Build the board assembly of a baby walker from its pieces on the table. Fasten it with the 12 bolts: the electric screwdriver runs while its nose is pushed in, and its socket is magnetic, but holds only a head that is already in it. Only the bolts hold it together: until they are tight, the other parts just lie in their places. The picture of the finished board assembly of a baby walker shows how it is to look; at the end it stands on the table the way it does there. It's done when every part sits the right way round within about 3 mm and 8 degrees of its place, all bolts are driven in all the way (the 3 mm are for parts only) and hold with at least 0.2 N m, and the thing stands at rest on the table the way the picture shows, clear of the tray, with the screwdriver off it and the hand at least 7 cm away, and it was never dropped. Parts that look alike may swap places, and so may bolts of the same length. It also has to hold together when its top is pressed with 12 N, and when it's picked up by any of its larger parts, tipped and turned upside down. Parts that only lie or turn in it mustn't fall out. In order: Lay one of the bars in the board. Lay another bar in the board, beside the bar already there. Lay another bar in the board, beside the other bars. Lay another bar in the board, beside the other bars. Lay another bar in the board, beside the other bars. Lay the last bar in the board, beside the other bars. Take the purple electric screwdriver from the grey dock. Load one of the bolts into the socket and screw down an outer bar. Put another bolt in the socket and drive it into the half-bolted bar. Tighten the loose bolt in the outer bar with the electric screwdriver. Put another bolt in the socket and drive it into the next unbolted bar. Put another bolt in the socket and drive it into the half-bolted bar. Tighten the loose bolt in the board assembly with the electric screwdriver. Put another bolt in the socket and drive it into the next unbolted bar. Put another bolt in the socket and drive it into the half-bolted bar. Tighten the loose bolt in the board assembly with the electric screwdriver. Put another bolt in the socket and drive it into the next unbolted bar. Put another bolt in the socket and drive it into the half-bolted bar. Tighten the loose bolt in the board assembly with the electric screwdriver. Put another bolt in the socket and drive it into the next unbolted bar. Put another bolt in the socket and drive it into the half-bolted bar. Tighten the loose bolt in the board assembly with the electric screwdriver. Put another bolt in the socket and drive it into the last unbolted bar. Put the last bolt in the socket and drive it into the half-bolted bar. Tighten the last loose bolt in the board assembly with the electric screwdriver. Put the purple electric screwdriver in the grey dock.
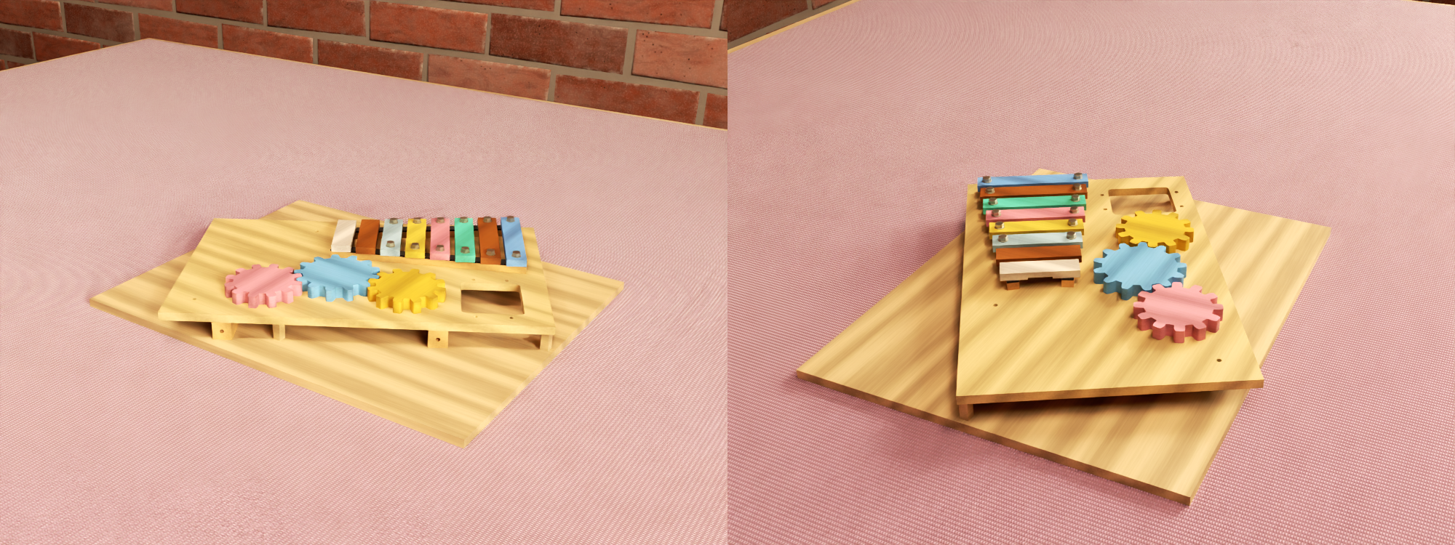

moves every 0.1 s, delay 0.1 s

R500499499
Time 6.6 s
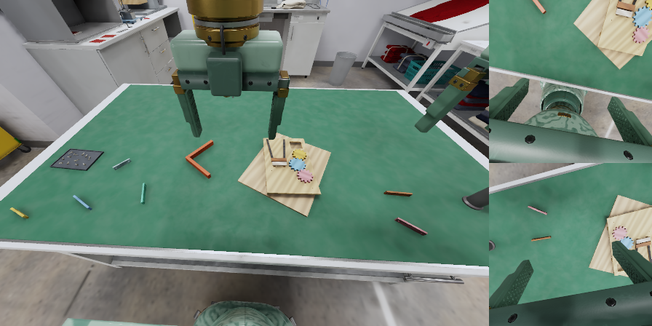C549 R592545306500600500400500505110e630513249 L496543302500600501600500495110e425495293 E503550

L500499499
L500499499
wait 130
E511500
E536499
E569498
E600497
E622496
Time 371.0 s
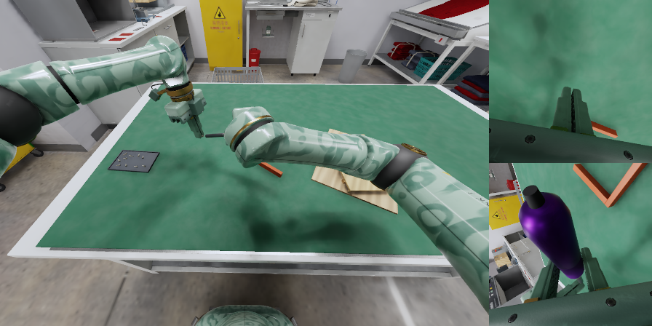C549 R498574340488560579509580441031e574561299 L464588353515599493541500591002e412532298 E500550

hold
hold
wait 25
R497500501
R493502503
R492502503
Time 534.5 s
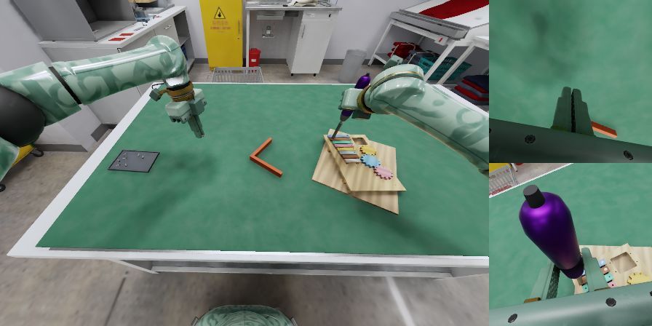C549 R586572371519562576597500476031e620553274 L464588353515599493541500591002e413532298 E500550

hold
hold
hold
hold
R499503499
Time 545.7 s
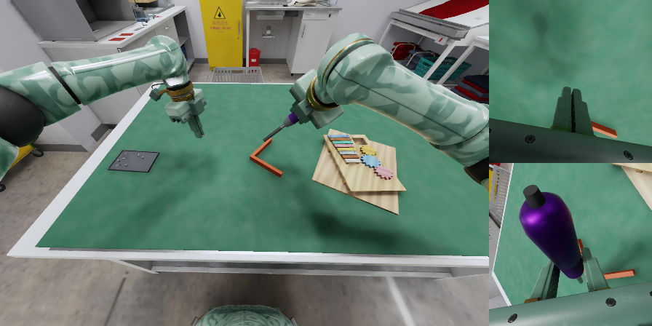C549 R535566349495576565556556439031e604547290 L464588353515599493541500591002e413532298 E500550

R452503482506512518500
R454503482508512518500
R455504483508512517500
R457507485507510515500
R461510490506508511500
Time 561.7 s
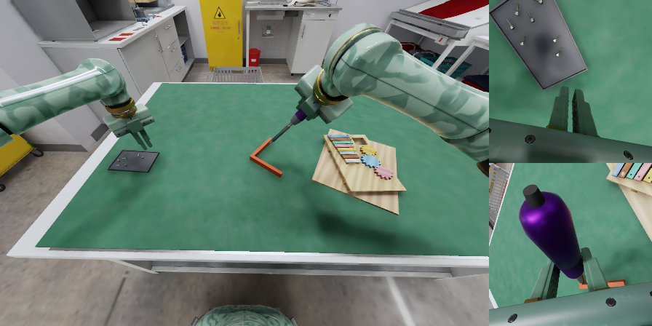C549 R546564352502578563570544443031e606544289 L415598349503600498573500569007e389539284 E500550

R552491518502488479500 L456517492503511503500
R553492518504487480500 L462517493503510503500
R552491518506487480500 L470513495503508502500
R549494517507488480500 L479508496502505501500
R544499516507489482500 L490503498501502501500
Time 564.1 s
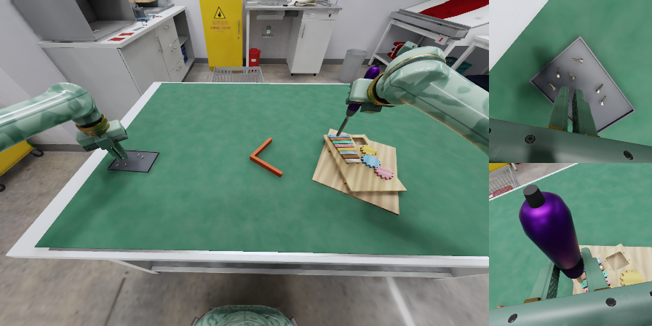C549 R586566367519563575597500476031e622549273 L393607346498600503584500554007e379545274 E500550

hold
hold
hold
hold
hold
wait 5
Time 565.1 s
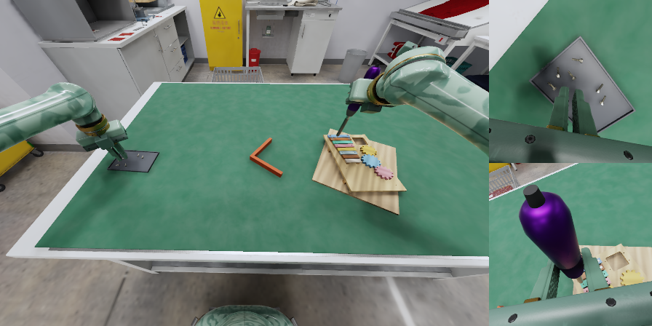C549 R586566367519563575597500476031e622549273 L393607346498600503584500554007e379545274 E500550

hold
hold
hold
hold
hold
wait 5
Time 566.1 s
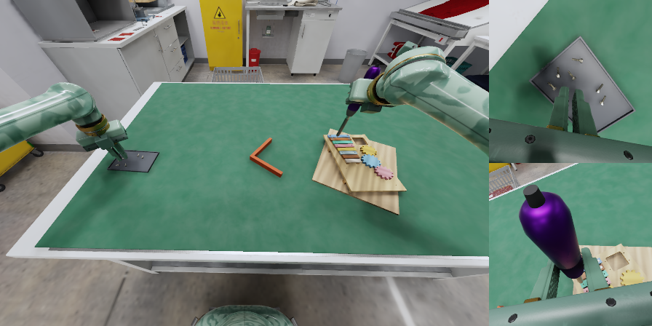C549 R586566367519563575597500476031e622549273 L393607346498600503584500554007e379545274 E500550

hold
hold
hold
hold
hold
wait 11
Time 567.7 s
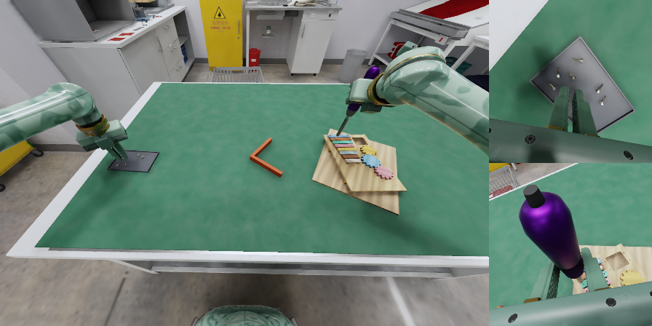C549 R586566367519563575597500476031e622549273 L393607346498600503584500554007e379545274 E500550

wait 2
R500500498 L500500499500501500500
R500504496 L500503497500504500500
R501506495 L501506495500507500500
R501505496 L501508495500507500500
R501504498 L501509496500505500500
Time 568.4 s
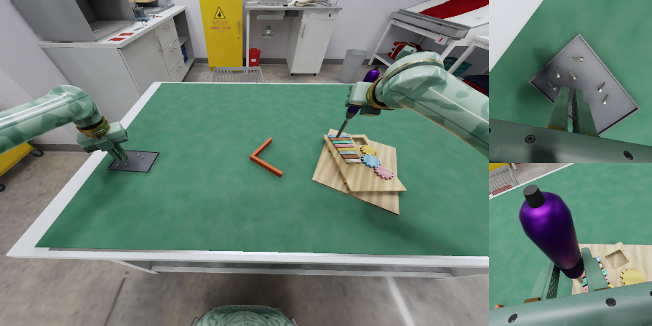C549 R586568366519563576597500476031e623550272 L393609345498600503588500547007e379546273 E500550

L500510498
L500508499
L500504499
hold
hold
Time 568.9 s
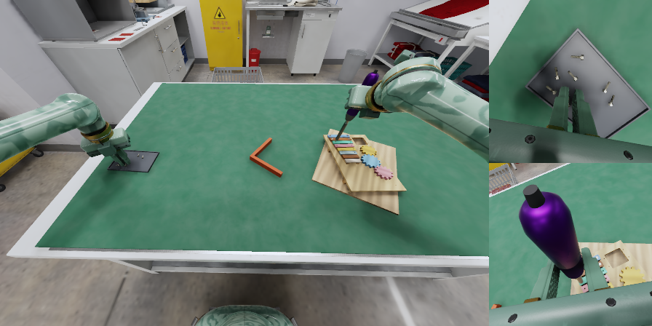C549 R587569366519563575597500476031e623551272 L393613344498600504589500545007e379547273 E500550

L500503499500500500497
hold
L500503499500500500497
hold
hold
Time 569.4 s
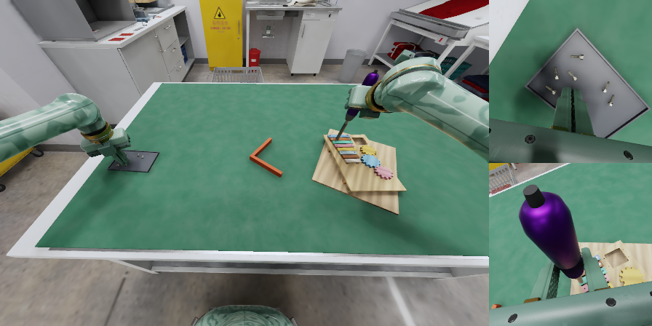C549 R587569366519563575597500476031e623551272 L393613344498600504589500545002e379547273 E500550

hold
hold
hold
hold
hold
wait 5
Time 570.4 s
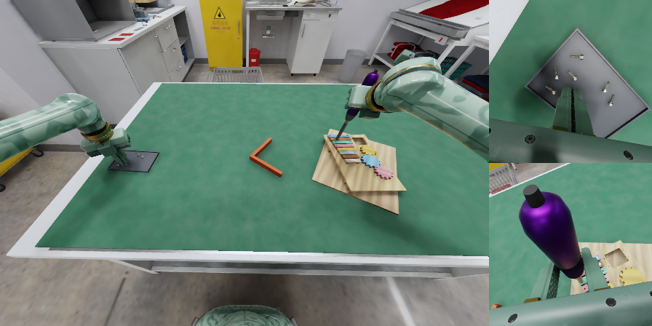C549 R587569366519563575597500476031e623551272 L393613344498600504589500545002e379547273 E500550

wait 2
R500499499
R501500499
hold
R499499500
R498499500
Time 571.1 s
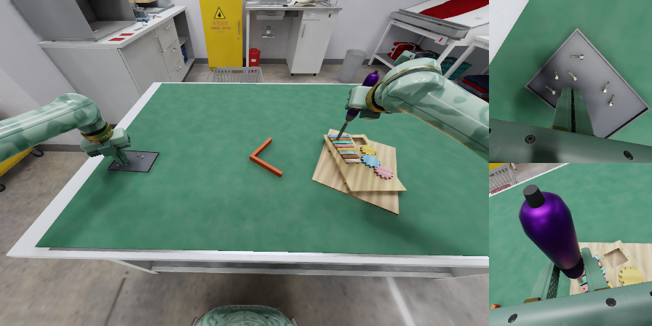C549 R587569366519563575597500476031e623551271 L393613344498600504589500545002e379547273 E500550

R498499499
hold
R502499499
R502499500
R500499502
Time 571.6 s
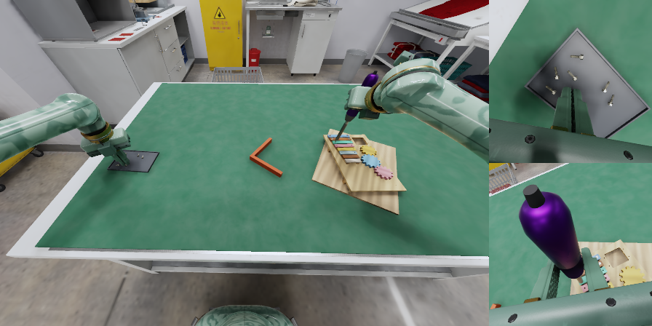C549 R587569366519563575597500476031e623551271 L394613344498600504589500545002e379547273 E500550

hold
R499499499
hold
hold
hold
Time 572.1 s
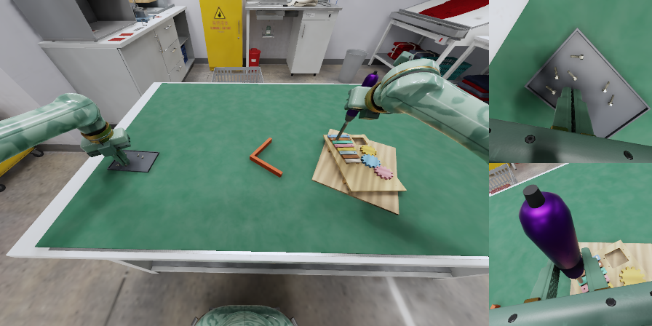C549 R587570366519563575597500476031e623551271 L393613344498600504589500545002e379547273 E500550

hold
R499499499
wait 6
L500502499
R499501500 L500492499
R499503500 L502479500e499488500
R499504498 L513467502500497499500
L527464504498493499500
R500504499 L539469504497489499500
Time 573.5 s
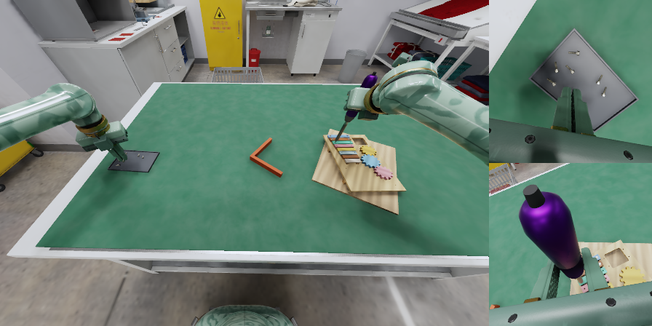C549 R587570366519562576597500476031e623551271 L398603345499600504588499548002e380542275 E500550

R501504501 L547477504496487498500
R499503501 L551482505496486497500
R498503501 L552486505497486497500
R498504500 L553489505497486497500
R499503498 L553492505497486496500
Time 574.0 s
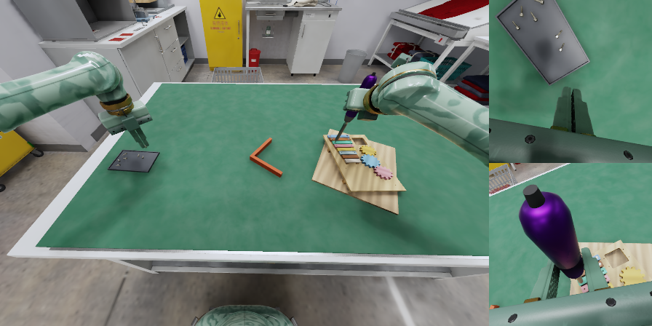C549 R586571367519563575597500476031e622552272 L424592348503600497573500568002e391536286 E500550

R500498497 L553492505497485496500
R502498498 L552493505498485496500
R501499500 L551495505498486496500
R499499501 L549496504498486496500
L542497503499488497500
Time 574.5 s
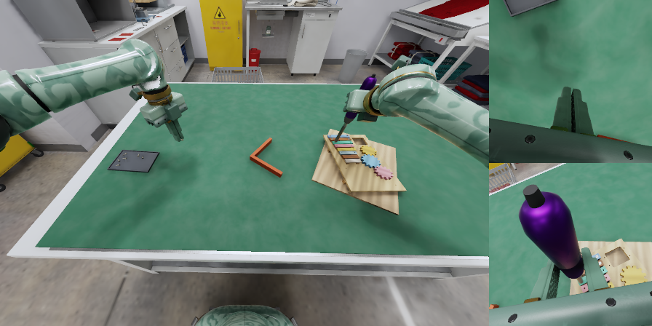C549 R587572366519563575597501476031e623552271 L450589351510599494554500584002e404533294 E500550

R500499499 L532498502499491498500
R500499498 L518498501500495498500
R499500498 L506499500
R499501498
hold
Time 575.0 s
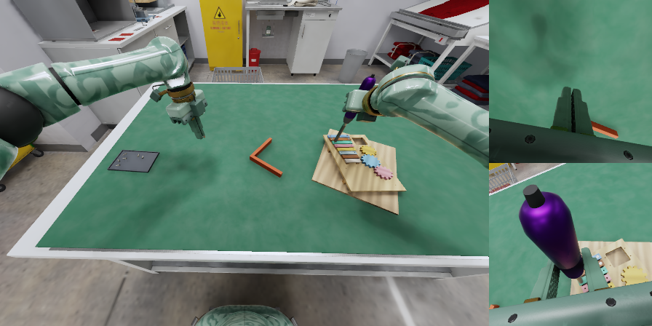C549 R586572366519563576597501476031e623552271 L465588352515599494541499591002e412532298 E500550

R500502499
R500503499
hold
R500503498
R501503499
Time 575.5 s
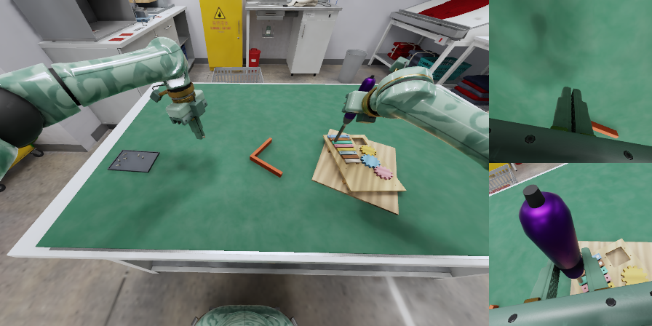C549 R586572366519562576597500476031e623552271 L465588352515599494541499591002e412532298 E500550

hold
R500502500
hold
hold
R500502499
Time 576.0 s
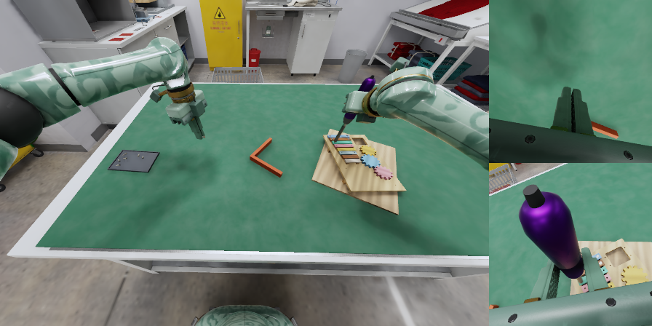C549 R586572366519562576597501476031e623552271 L465588352515599494541499591002e412532298 E500550

hold
R500503499
hold
hold
hold
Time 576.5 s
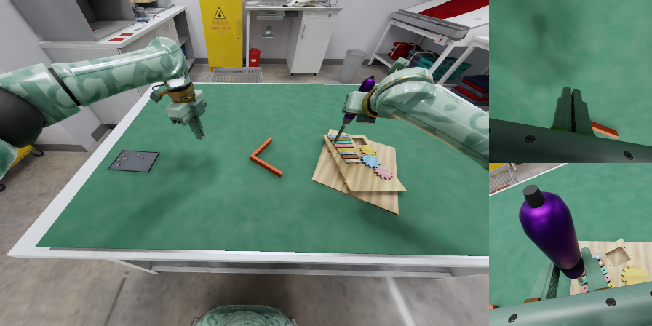C549 R586572366519562576597501476031e623552271 L465588352515599494541499591002e412532298 E500550

hold
R500503500
hold
hold
hold
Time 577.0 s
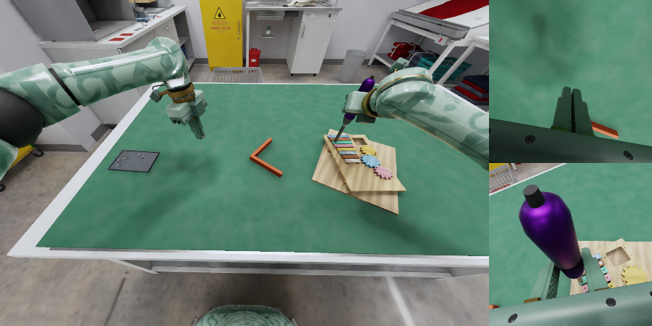C549 R586572367519562576597500476031e623552271 L465588352515599494541499591002e412532298 E500550

hold
hold
hold
hold
hold
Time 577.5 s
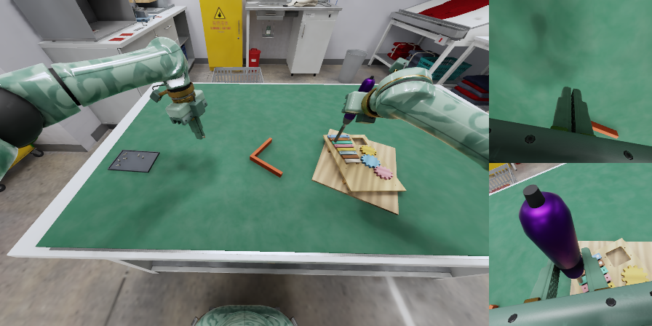C549 R586573366519562576597500476031e623552271 L465588352515599494541499591002e412532298 E500550

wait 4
R500502499
hold
hold
hold
R500502498
hold
R500503499
hold
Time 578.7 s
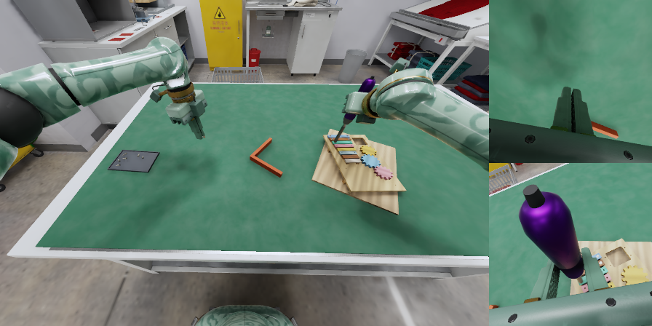C549 R586572366519562576597501476031e623552271 L465588352515599494541499591002e412532298 E500550

R500503499
hold
hold
R500503499
hold
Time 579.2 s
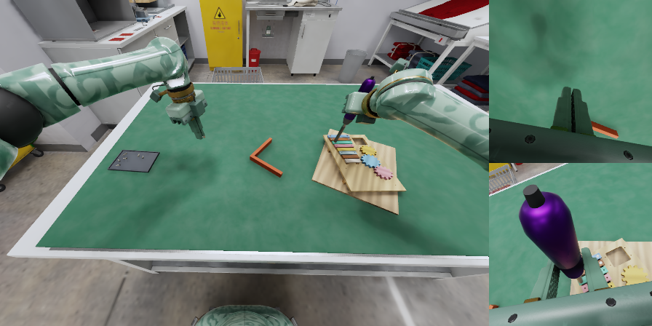C549 R587573366519562576597501476031e623552271 L465588352515599494541499591002e412532298 E500550

hold
hold
hold
hold
hold
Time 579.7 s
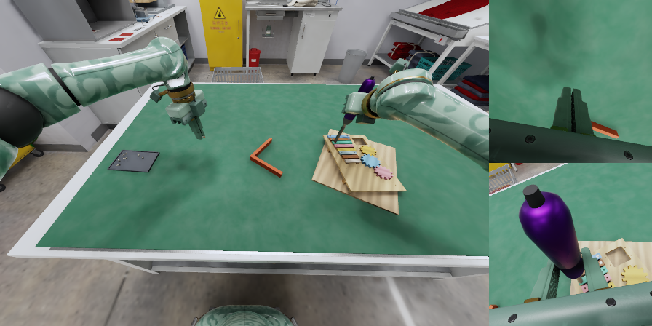C549 R587573366519562576597501476031e623552271 L465588352515599494541499591002e412532298 E500550

hold
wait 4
R500502500499498500500
R500501500499496500500
R500494501499497500500
R500484501
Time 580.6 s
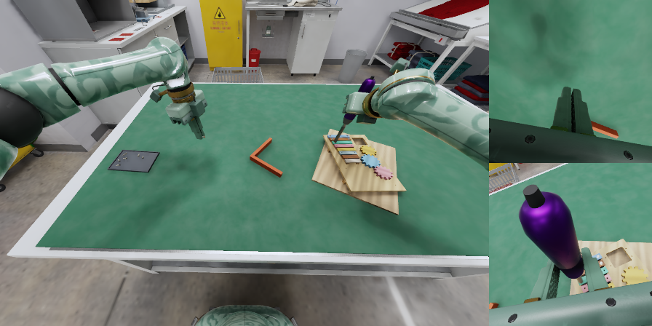C549 R586572366516562577598501479031e624552270 L465588352515599494541499591002e412532298 E500550

R500480500
hold
hold
hold
hold
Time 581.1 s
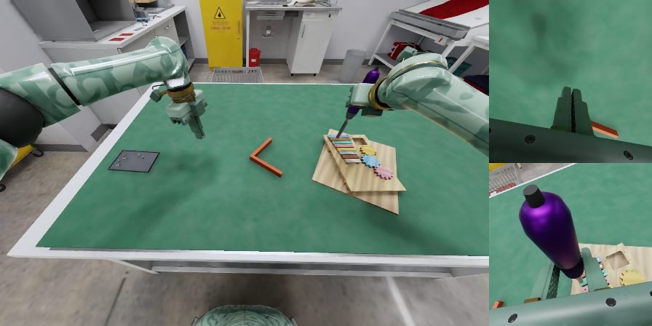C549 R586568367516563576598500479031e623550271 L465588352515599494541499591002e412532298 E500550

hold
hold
hold
R498496499
R494490496499501502500
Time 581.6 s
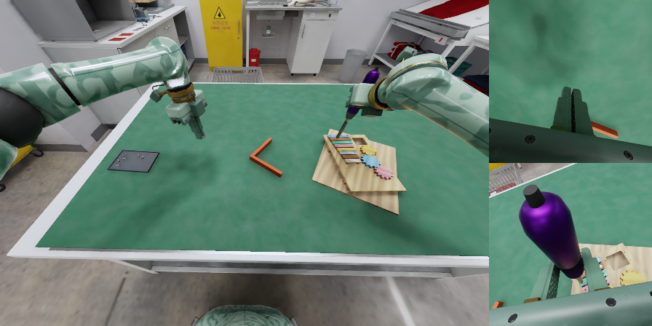C549 R586568367516563576598500479031e623550271 L465588352515599494541499591002e412532298 E500550

R486485493498504505500
R473489488496508511500
R461495484494511516500
R454499481494512518500
R451500480494513519500
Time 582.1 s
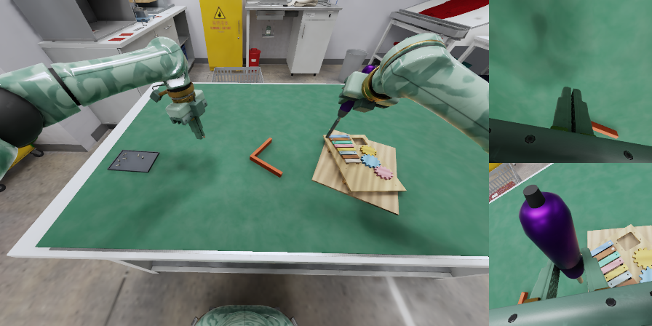C549 R575564362513570571594514469031e619548277 L465588352515599494541499591002e412532298 E500550

R450499481495513519500
R450500482497513519500
R451502481499513520500
R451505480500512520500
R451505482502512520500
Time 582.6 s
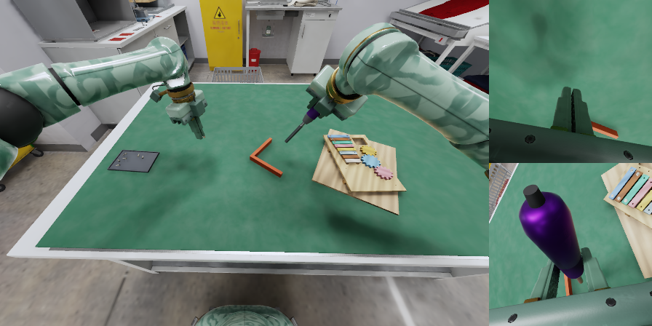C549 R549565352502577564572543446031e608546287 L465588352515599494541499591002e412532298 E500550

R450504483503513520500
R451504483504512519500
R453504483506512518500
R455506483508512518500
R455508484508512517500
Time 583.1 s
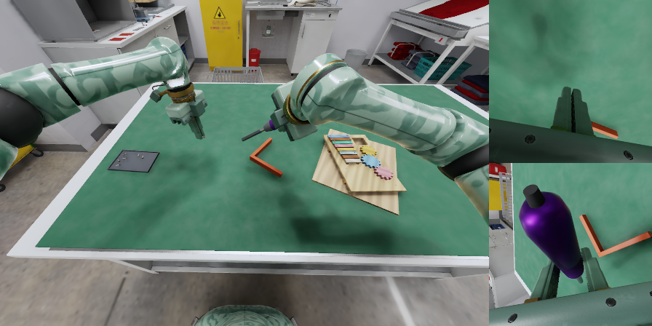C549 R522568343491571570538567436031e595549295 L465588352515599494541499591002e412532298 E500550

R458508489507510515500
R463507495506508511500
R472508501503504506500
R480507504501501502500
R491503502
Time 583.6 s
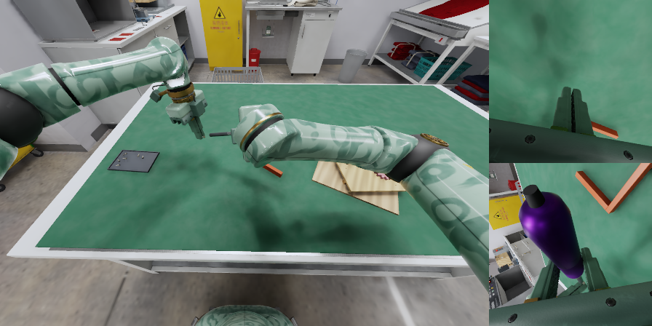C549 R501573339488560579509580441031e577556299 L465588352515599494541499591002e412532298 E500550

R498500500
hold
hold
hold
hold
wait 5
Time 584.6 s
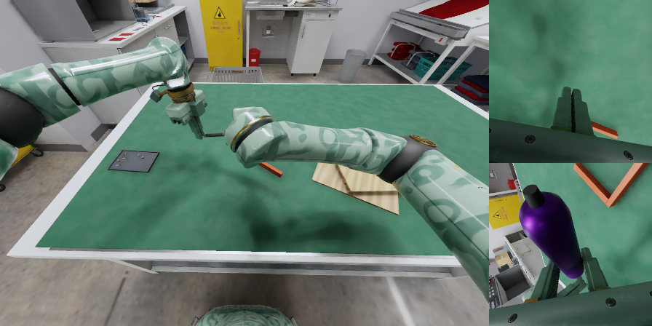C549 R498574340488560579509580441031e575557300 L465588352515599494541499591002e412532298 E500550

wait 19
R499499499
R498501499
R496503498
R496501499 L500498499
R497499500
R499499500
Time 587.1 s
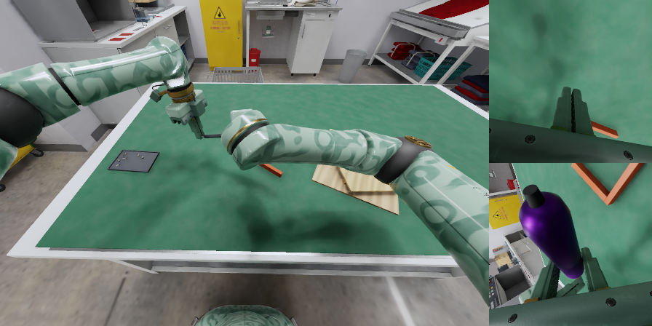C549 R496575340488560579509580441031e573558300 L465588352515599494541499591002e412532298 E500550

R501501500
R501501499
R500500497
R498498497
R498497498
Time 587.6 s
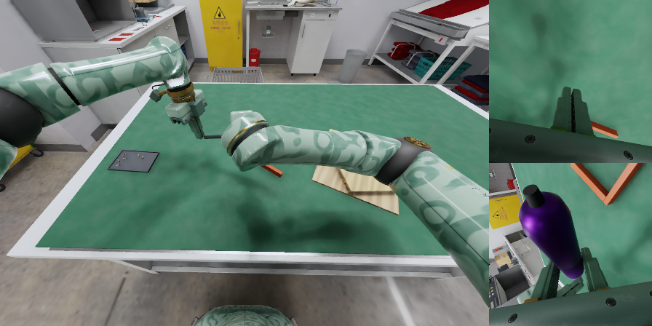C549 R496576340488560579509580441031e574558299 L465588352515599494541499591002e412532298 E500550

R500497500
R502498502
R502500501
R501501499
R499500497
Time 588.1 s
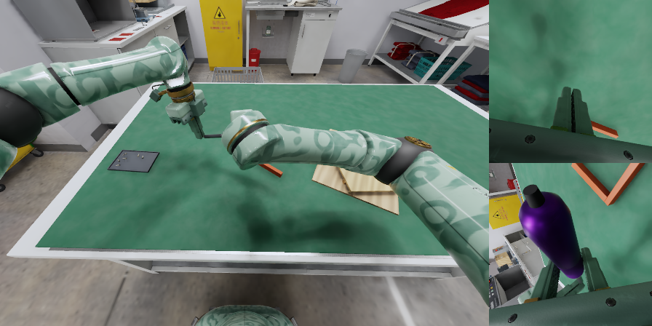C549 R497576340488560579509580441031e574558299 L465588352515599494541499591002e412532298 E500550

R499499497
R499497498
R499496500
R500497500
hold
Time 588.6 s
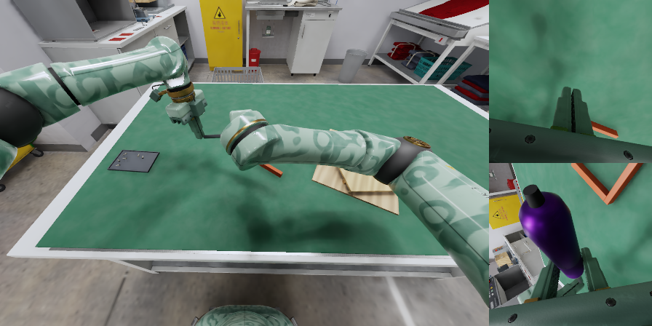C549 R496575340488560579509580441031e573558300 L465588352515599494541499591002e412532298 E500550

hold
hold
R500499499
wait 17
R500498499
R500497499
R500497500
R501499501
R501501500
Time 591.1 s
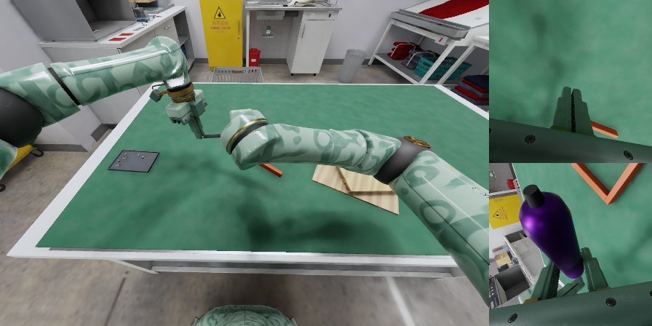C549 R496575340488560579509580441031e574558300 L465588352515599494541499591002e412532298 E500550

R501501497
R499500496
R498497498
hold
R500498501
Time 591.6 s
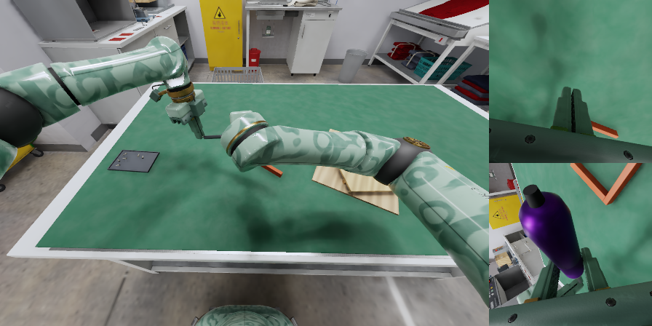C549 R496575340488560579509580441031e573558300 L465588352515599494541499591002e412532298 E500550

R501499501
R501501501
R500501499
R500500497
R499498498
